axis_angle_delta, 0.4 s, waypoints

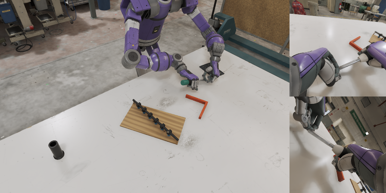R 551 -78 783, 52 -25 -82, 85 28 45, 0, tips 35 63 103, 20 37 69, 5 36 68, -9 33 62. L 508 60 779, -19 -63 -75, -97 0 24, 0, tips 17 -41 106, 19 -54 107, 6 -45 66, -10 -42 59. Base. Camera 1149 -800 1596, -61 39 -69, 53 85 1

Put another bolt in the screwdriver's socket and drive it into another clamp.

right position: 0.0 0.0 0.2; rotation: 0.40 -0.89 -0.20 0.2; thumb: -0.1 0.1 -0.1; index: 0.1 0.9 -1.1; middle: 0.0 0.7 -1.1; ring: -0.1 1.0 -0.9
left position: 0.0 0.1 0.1; rotation: 0.98 0.03 -0.20 5.8; gripper: 0.0; thumb: 0.0 -0.2 -0.1; index: 0.1 0.3 -0.3; middle: 0.0 0.0 -0.1; ring: 0.0 0.1 -0.1
base: 0.0 -0.1 0.0
